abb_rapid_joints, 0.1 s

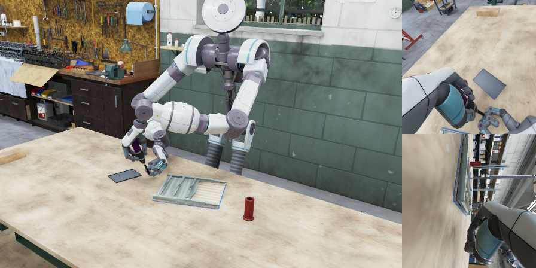R joints 44 41 -67 106 -27 -31 15, 677 -53 798, 84 -14 -53, 27 95 18, 0, tips 24 51 133, 28 67 135, 9 55 86. L joints 70 13 -53 78 55 -89 15, 725 -67 923, -42 10 -90, -72 57 40, 22, tips 18 -32 152, 34 -71 154, 6 -77 153. Torso joints 527. Base. Camera 1921 1086 1608, -79 -52 -33, -56 83 3
T_ROB_R: MoveAbsJ [44.2,40.8,-67.4,106.1,-26.7,-31.1,15.2], vmax, fine, tool0;
T_ROB_R: g_MoveTo 0.0;
T_ROB_R: Set_thumb [24.3,51.5,133.0];
T_ROB_R: Set_index [27.6,66.8,134.5];
T_ROB_R: Set_middle [9.0,54.6,86.4];
T_ROB_L: MoveAbsJ [70.3,13.4,-53.4,77.7,55.1,-89.1,15.0], vmax, fine, tool0;
T_ROB_L: g_MoveTo 21.7;
T_ROB_L: Set_thumb [18.4,-31.7,152.3];
T_ROB_L: Set_index [34.0,-70.9,153.7];
T_ROB_L: Set_middle [6.0,-76.7,153.3];
Set_torso [526.6];
Set_base [0.0,0.0,0.0];

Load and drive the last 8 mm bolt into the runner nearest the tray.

T_ROB_R: MoveAbsJ [44.2,40.9,-67.4,106.1,-26.6,-31.0,15.2], vmax, fine, tool0;
T_ROB_R: g_MoveTo 0.3;
T_ROB_R: Set_thumb [24.4,53.1,132.5];
T_ROB_R: Set_index [27.6,64.0,132.8];
T_ROB_R: Set_middle [9.0,54.6,86.0];
T_ROB_L: MoveAbsJ [70.5,12.9,-54.7,79.2,50.0,-91.6,24.8], vmax, fine, tool0;
T_ROB_L: g_MoveTo 6.5;
T_ROB_L: Set_thumb [21.3,-65.7,140.3];
T_ROB_L: Set_index [32.0,-59.7,149.6];
T_ROB_L: Set_middle [7.1,-54.0,142.3];
Set_base [0.0,0.1,0.0];
